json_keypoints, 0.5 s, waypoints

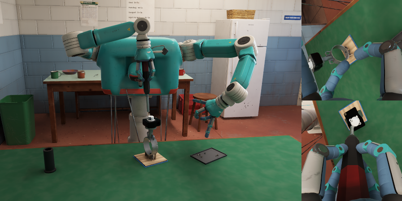R 396 11 372, 1 8 -100, 67 -74 -5, 21, tips 0 -17 123, 18 0 123, 0 17 123, -16 0 123. L 387 252 182, -44 -59 -68, -46 80 -39, 15, tips 0 14 111, 96 0 109, 0 -14 111, -95 0 110. Base. Camera 1522 -62 587, -96 8 -27, 8 100 1
{"right": {"points": [394.5, 1.2, 492.1, 382.5, 25.9, 373.5, 409.8, -4.5, 371.5], "thumb": [0.0, -16.9, 122.7], "index": [18.1, 0.0, 122.5], "middle": [0.0, 17.4, 122.7], "ring": [-16.4, 0.0, 122.8]}, "left": {"points": [439.5, 322.3, 263.8, 378.7, 265.7, 175.5, 394.7, 237.9, 189.1], "thumb": [0.0, 14.1, 110.8], "index": [96.0, 0.0, 108.7], "middle": [0.0, -14.2, 111.2], "ring": [-94.9, 0.0, 109.8]}, "base": [0.0, 0.0, 0.000]}

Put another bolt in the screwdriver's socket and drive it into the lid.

{"right": {"points": [399.5, 3.1, 480.0, 391.1, 14.7, 360.2, 408.4, -4.9, 359.9], "thumb": [0.0, 5.1, 109.7], "index": [-12.9, -5.0, 101.5], "middle": [0.0, -12.5, 102.7], "ring": [13.7, -5.0, 102.1]}, "left": {"points": [446.7, 320.8, 246.3, 388.4, 285.2, 146.2, 391.8, 253.5, 161.7], "thumb": [0.0, 14.2, 110.8], "index": [96.2, 0.0, 108.5], "middle": [0.0, -14.8, 111.2], "ring": [-96.6, 0.0, 108.8]}, "base": [0.1, 0.0, 0.000]}
